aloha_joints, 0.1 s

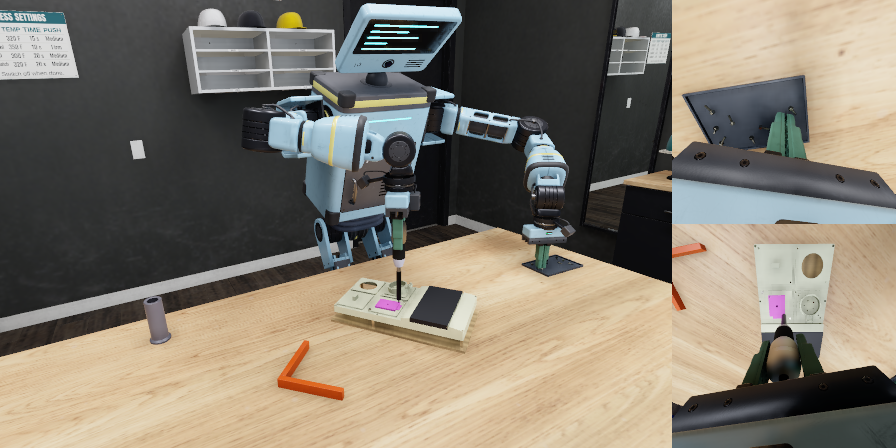R joints 116 43 -103 98 -86 81 6, 508 -226 970, 0 0 -100, -74 67 1, 34. L joints 95 47 -108 88 -99 62 18, 493 310 775, 0 0 -100, -44 -90 0, 2. Torso joints 463. Base. Camera 1203 -731 1294, -85 42 -31, 46 89 -5
[1.665, 0.824, -1.887, 1.530, -1.735, 1.084, 0.314, 0.01, 2.022, 0.743, -1.800, 1.702, -1.502, 1.412, 0.111, 0.31, 0.463, 0.000, 0.000, 0.000]

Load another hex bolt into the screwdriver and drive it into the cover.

[1.664, 0.824, -1.887, 1.530, -1.735, 1.082, 0.314, 0.00, 2.021, 0.743, -1.800, 1.702, -1.503, 1.411, 0.111, 0.00, 0.463, 0.000, 0.000, 0.000]
